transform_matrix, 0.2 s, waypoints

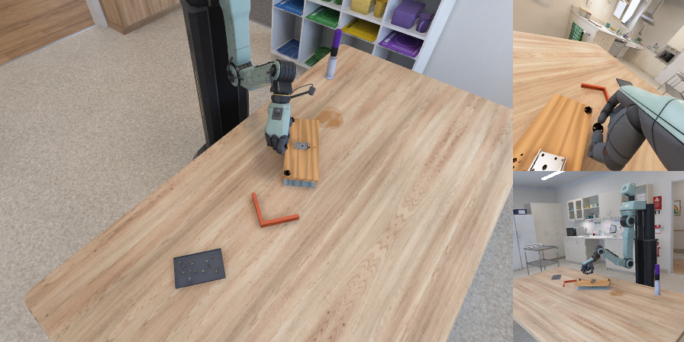R 517 -45 102, 10 9 -99, 68 -74 0, 7, tips 22 37 128, 24 74 130, 8 52 82, -13 50 73. Base. Camera 1158 -508 945, -55 30 -78, 48 88 0
matrix: 0.730 0.676 0.101 0.517 0.670 -0.737 0.092 -0.045 0.137 0.000 -0.991 0.102; gripper: 0.007; thumb: 0.022 0.037 0.128; index: 0.024 0.074 0.130; middle: 0.008 0.052 0.082; ring: -0.013 0.050 0.073
base: 0.000 0.000 0.000

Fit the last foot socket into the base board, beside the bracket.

matrix: 0.669 0.738 0.088 0.513 0.730 -0.674 0.113 0.034 0.143 -0.011 -0.990 0.088; gripper: 0.004; thumb: 0.022 0.039 0.128; index: 0.024 0.073 0.130; middle: 0.008 0.052 0.083
base: 0.001 0.000 0.000
